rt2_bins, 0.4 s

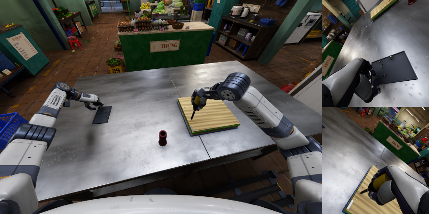R 510 -185 189, 1 6 -100, 97 25 2, 27, tips 15 24 124, 24 65 125, 6 67 125, -10 43 56, -22 42 51. L 625 447 26, 0 -1 -100, -43 90 -1, 3, tips 18 -34 106, 18 -61 108, 6 -44 74, -10 -41 66, -21 -39 59. Base. Head 0 48. Camera 129 0 597, 67 0 -74, 0 -100 0

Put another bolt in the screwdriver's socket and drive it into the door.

0 127 130 123 128 128 128 224 128 128 128 128 128 128 128 128 128 128 128 128 128 128 128 128 128 128 128 128 128 246 128 128 128 128 128 128 128 128 128 128 128 128 128 128 128 128 128 128 128 128
